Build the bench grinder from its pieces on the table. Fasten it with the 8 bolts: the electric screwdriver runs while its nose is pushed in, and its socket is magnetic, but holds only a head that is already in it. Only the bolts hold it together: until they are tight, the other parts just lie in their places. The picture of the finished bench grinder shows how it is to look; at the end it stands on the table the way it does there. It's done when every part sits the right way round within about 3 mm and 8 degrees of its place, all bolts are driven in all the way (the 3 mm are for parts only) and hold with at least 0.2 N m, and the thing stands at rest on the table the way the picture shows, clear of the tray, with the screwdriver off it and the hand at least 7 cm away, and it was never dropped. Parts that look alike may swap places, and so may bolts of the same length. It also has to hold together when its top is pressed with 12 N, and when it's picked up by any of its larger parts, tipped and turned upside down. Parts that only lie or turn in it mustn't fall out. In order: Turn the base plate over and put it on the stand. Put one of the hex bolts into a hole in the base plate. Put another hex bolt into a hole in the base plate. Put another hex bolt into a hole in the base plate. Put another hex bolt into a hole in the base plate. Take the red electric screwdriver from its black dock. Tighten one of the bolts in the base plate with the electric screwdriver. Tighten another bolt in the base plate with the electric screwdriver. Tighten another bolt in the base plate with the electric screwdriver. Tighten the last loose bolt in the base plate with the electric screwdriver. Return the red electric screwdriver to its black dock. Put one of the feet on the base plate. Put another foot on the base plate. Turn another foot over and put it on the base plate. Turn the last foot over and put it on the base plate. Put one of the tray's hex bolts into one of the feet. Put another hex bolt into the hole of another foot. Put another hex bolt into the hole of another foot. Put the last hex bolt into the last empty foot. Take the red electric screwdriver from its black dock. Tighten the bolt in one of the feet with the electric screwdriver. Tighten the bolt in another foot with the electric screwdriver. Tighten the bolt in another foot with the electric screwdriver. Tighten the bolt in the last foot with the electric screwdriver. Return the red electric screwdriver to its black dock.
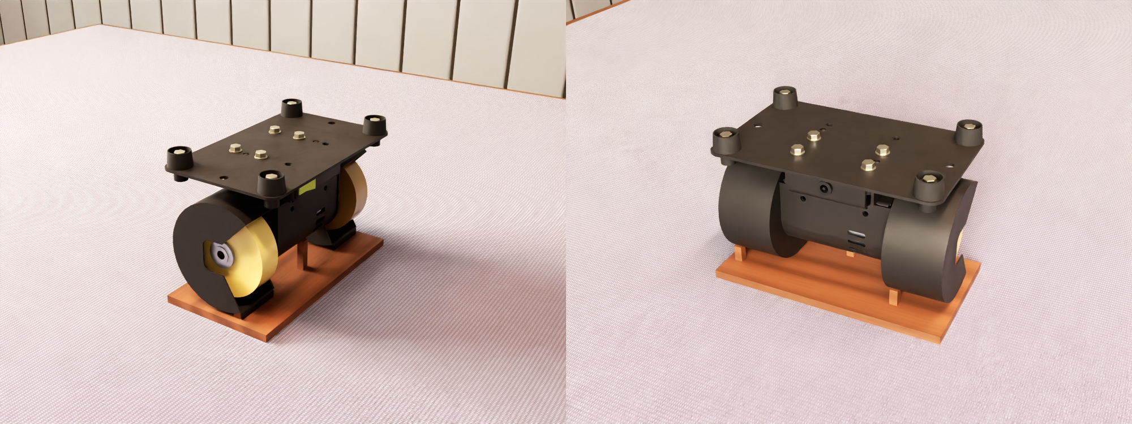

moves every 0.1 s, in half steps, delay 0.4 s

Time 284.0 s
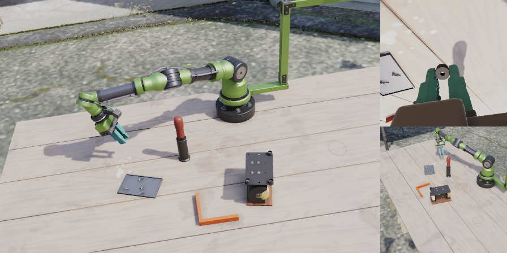C540 R410779570546589501521488597017e459726589

R592482459496496474500e523464499
R595484462496496474500e522462505
R597486463496494474500e520466504
R601488464496496474500
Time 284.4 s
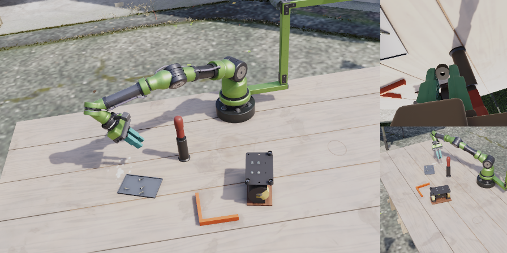C540 R428775559562578501514487598017e464720586

R602488467496496474500
R606486470496496474500
R610486475494496473500
R613490478494498473500
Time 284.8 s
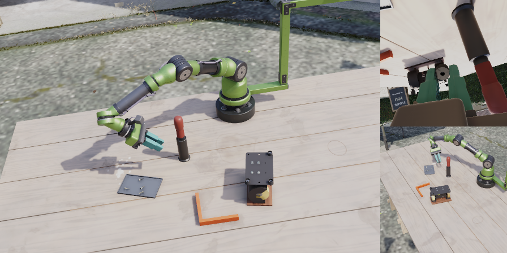C540 R448772549576565502508488599017e469712586

R617492479496498474500
R620494483496498474500
R621494487494498473500
R622494489493498475500
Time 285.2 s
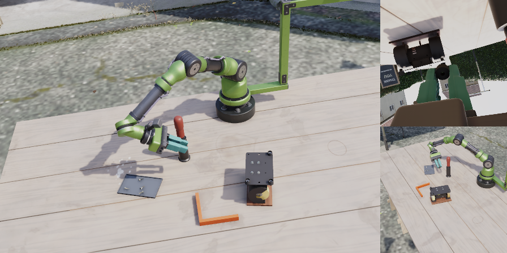C540 R472769542588548502503491600017e478707583

R624494490495498475500e558490482
R615498493494498477500
R587512497495500484500
R552526499497500489500
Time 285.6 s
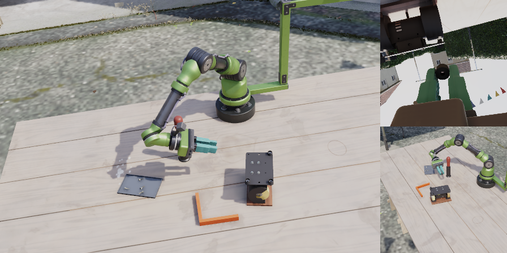C540 R499767538596529502500495600017e488702579

R523528501
R504522501
hold
hold
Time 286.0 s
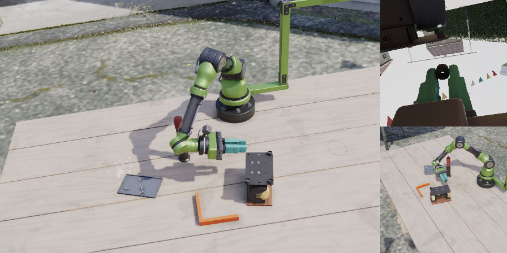C540 R523768536599514502498500600017e499702575

hold
hold
hold
hold
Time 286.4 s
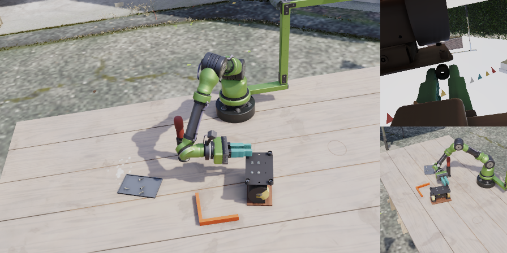C540 R526772536599511502498500600017e499705573

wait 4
R499502502
R501506502
R501510502
R499510502
R499508502
hold
R500502500500500500514
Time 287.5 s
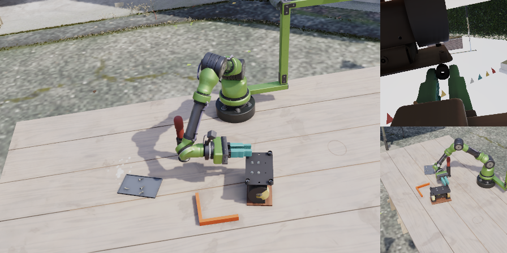C540 R526773537599512502498500600017e499705573

R500502500500500500511
hold
hold
hold
hold
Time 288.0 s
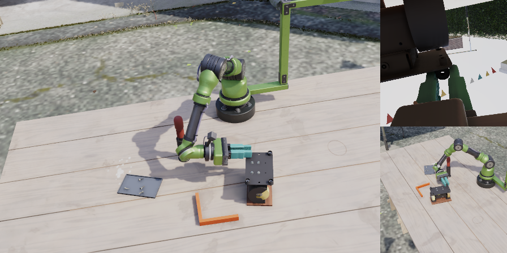C540 R526774537599511502498500600017e499706572

hold
hold
hold
hold
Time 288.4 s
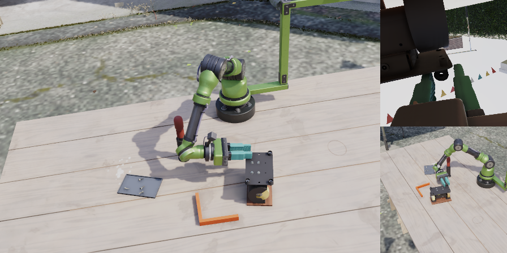C540 R526774537599511502498500600028e499706572

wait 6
R502500501500500506500
R502500501500500515500
R502502501499500529500
R502502501498500541500
R504502501497500549500
R504504499499500552500e582458533
R502504499498500554500
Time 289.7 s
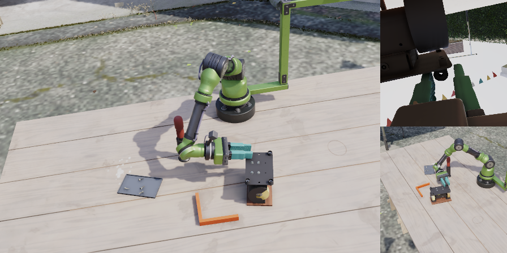C540 R526774537599517502498500600028e501704573

R502502499498500554500
R502502499498500554500
R502504501498500554500
R499504502498500554500
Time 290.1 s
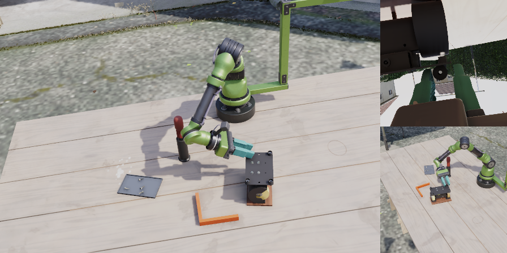C540 R527775537587550502498500600028e517695579

R500504500498500554500
R502506501498500554500e564494545
R500506500498500554500
R500504500499500552500
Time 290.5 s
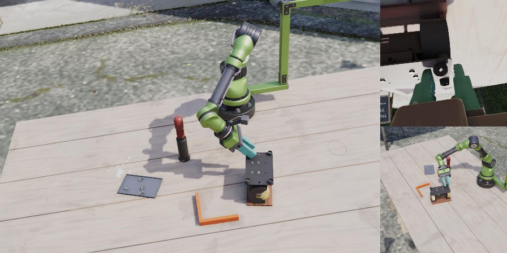C540 R527776537560580501498500600028e532687589

R498504499498500547500
R498502499499500537500
R501502498499500525500
R501502498500500513500
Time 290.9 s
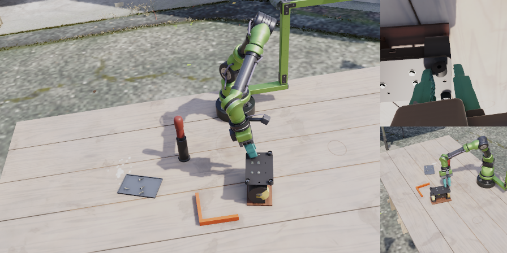C540 R527777537522597500498500600028e545686599

R500500500501500504500
hold
hold
hold
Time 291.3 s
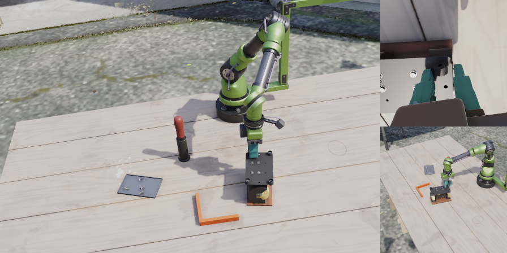C540 R527777537494600499498501600028e556689604

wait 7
R498504499
R498506499
R498504499
hold
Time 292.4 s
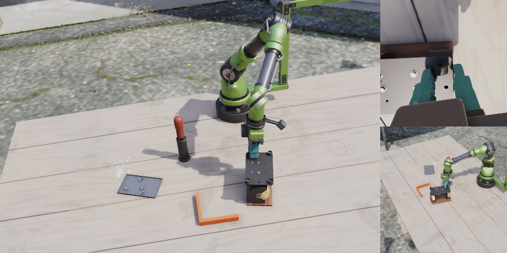C540 R527777537492600500498500600028e557689604

hold
R500498500500500500473
hold
hold
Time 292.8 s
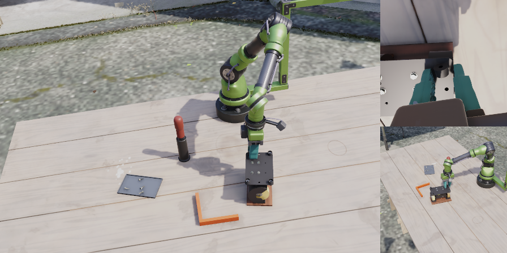C540 R526778537492600500498500600028e557690603

hold
hold
hold
hold
hold
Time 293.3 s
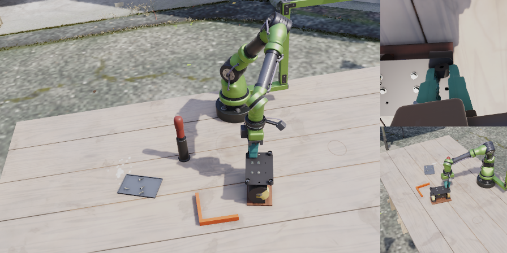C540 R526778537492600500498500600016e557690604

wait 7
R500496500
R500490500501500498500
R500488500500500487500
R500490500499500475500
R501492502502500459500
R501496502504500447500
R500496500502500440500
R500494500502500438500e436504451
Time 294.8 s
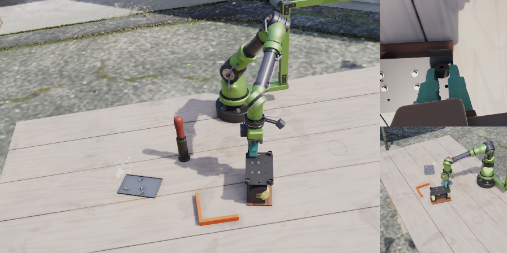C540 R526776537496600500498500600016e555688604

R498494499502500438500
R498496501500500439500
R496496501500500439500
R496496501502500438500
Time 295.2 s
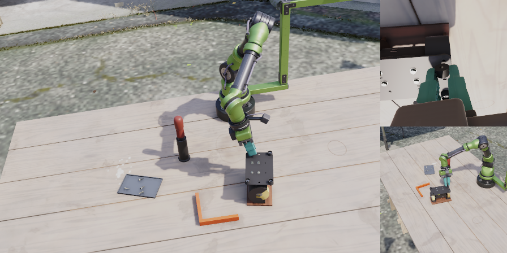C540 R526775537533594501498500600016e540685597

R495496503502500438500
R493498502502500440500
R493498502502500440500
R495498503503500442500
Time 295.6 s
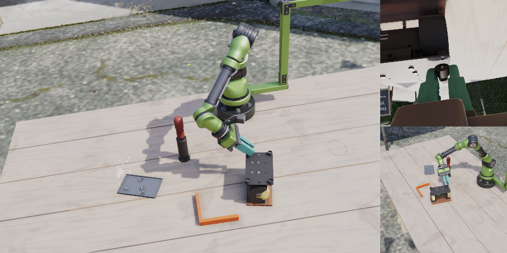C540 R526774537572570501498500600016e525689586

R496498501501500454500
R496500499501500469500
R498500499501500484500
R499500502500500494500
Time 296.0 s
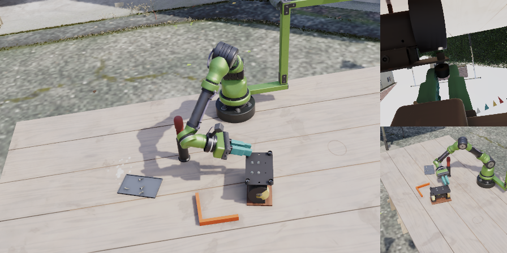C540 R525773538596529502498500600016e507699575

hold
hold
hold
hold
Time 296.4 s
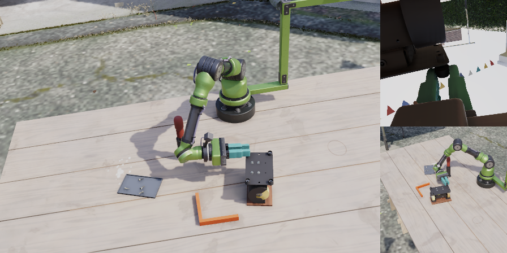C540 R524773538600504502498500600016e495708572

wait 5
R500502500
R498506499
R498508499
R500508500
hold
R500504500500500500515
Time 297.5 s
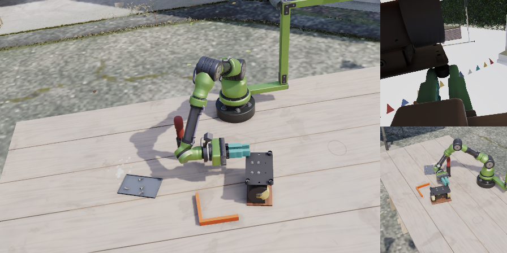C540 R524773538600504502498501600016e495708572

R500504500500500500512
hold
hold
hold
